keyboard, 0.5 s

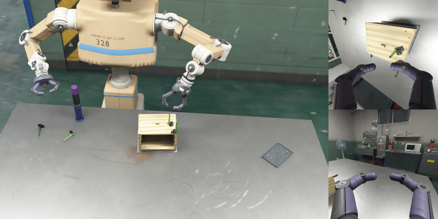R -521 1104 1338, 38 0 -93, -93 1 -38, 26, tips 0 -21 130, 0 21 131. L 61 1171 1331, -47 86 -22, 85 50 16, 30, tips 0 23 130, 0 -23 131. Base. Camera 1416, 2 66 75, 100 -3 0

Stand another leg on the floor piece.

R> x1 L> a1 f9 k1 e33 l22
